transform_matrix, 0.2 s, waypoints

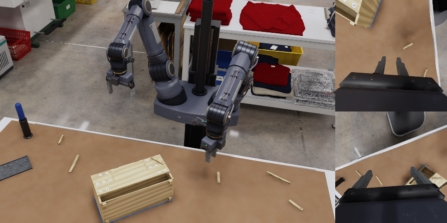R 343 -330 310, -1 0 -100, 26 97 0, 110. L 564 121 226, 0 -1 -100, -89 46 -1, 30. Base. Camera 1515 131 1186, -77 -16 -62, -21 98 2
right matrix: -0.966 0.258 -0.006 0.343 0.258 0.966 0.000 -0.330 0.006 -0.001 -1.000 0.310; gripper: 0.110
left matrix: -0.463 -0.886 0.004 0.564 -0.886 0.463 -0.013 0.121 0.009 -0.009 -1.000 0.226; gripper: 0.030
base: 0.000 0.000 0.000

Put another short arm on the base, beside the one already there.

right matrix: -0.966 0.258 -0.006 0.343 0.258 0.966 -0.001 -0.330 0.005 -0.002 -1.000 0.310
left matrix: -0.482 -0.876 0.000 0.562 -0.876 0.482 -0.005 0.174 0.004 -0.003 -1.000 0.220
